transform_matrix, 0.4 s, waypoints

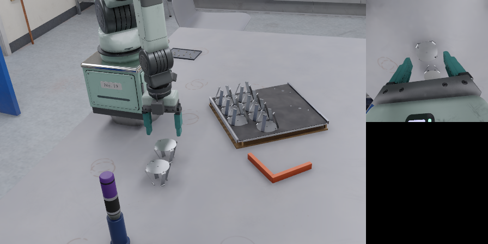R 220 -239 109, 0 0 -100, 98 17 0, 79. Camera 714 -1230 812, -34 78 -52, 93 36 -7
matrix: -0.173 0.985 0.000 0.220 0.985 0.173 -0.002 -0.239 -0.002 0.000 -1.000 0.109; gripper: 0.079

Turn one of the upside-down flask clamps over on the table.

matrix: -0.174 0.985 0.001 0.220 0.985 0.174 -0.002 -0.239 -0.002 0.000 -1.000 0.077
